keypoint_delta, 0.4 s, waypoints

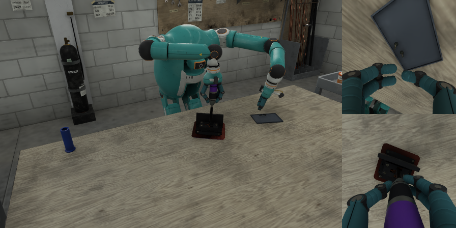R 185 488 1051, 2 100 5, 98 -3 21, 20, tips 0 -20 145, 12 15 146, -12 20 145. L 482 610 1187, -17 96 20, -44 11 -89, 7, tips 0 13 130, 12 -12 130, -12 -12 130. Base. Camera 664, -1 47 88, 100 3 0

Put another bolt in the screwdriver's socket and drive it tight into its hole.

R501499502515500503486501497t500527487i500482491m500474488 L500500500498500496502499504t500500500i500500500m500500500 B500500500
